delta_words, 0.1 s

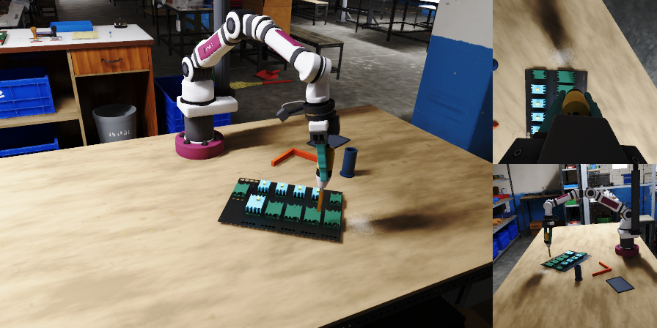R 198 454 824, 19 98 -5, -29 0 -96, 37. Camera 621, 1 47 88, 100 -2 0

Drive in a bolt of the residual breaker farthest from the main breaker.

R right 21 down 3 near 5 cw 3 close 36
